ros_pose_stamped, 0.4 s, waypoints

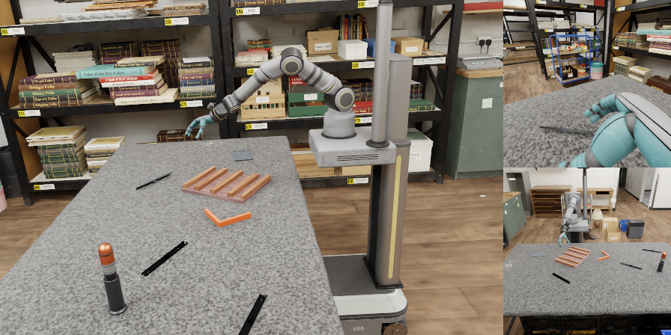R 685 -24 225, 55 45 -71, 63 -77 0, 68, tips 13 -1 104, 17 80 105, 4 80 105. Base. Camera 411 1739 743, 2 -93 -36, -100 1 -6
pose: {position: {x: 0.6846, y: -0.0239, z: 0.2245}, orientation: {x: -0.870, y: -0.310, z: -0.361, w: 0.130}}
gripper: {position: 0.0682}
thumb: {thumb_x: 0.0129, thumb_y: -0.0009, thumb_z: 0.1041}
index: {index_x: 0.0172, index_y: 0.0799, index_z: 0.1055}
middle: {middle_x: 0.0037, middle_y: 0.0799, middle_z: 0.1051}
base: {forward: 0.0000, left: 0.0000, turn_left: 0.000}

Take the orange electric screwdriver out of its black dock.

pose: {position: {x: 0.6848, y: -0.0246, z: 0.2245}, orientation: {x: -0.870, y: -0.310, z: -0.361, w: 0.130}}
thumb: {thumb_x: 0.0128, thumb_y: -0.0003, thumb_z: 0.1047}
index: {index_x: 0.0173, index_y: 0.0802, index_z: 0.1054}
middle: {middle_x: 0.0036, middle_y: 0.0801, middle_z: 0.1058}
base: {forward: 0.0012, left: 0.0297, turn_left: 0.000}
